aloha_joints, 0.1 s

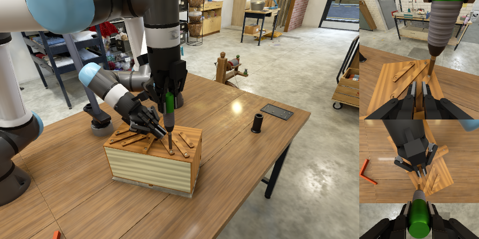R joints 31 14 73 87 90 31, 502 3 353, 1 0 -100, 0 100 0, 31. L joints 53 15 116 153 142 -118, 438 10 220, 77 28 -58, 34 -94 0, 10. Camera 854 -306 619, -58 58 -57, 72 70 -3
[0.928, 0.255, 2.023, 2.671, 2.474, -2.054, 0.12, 0.543, 0.253, 1.272, 1.524, 1.574, 0.545, 0.36]

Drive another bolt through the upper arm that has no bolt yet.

[0.940, 0.207, 2.001, 2.565, 2.473, -2.003, 0.12, 0.535, 0.233, 1.250, 1.482, 1.572, 0.538, 0.25]
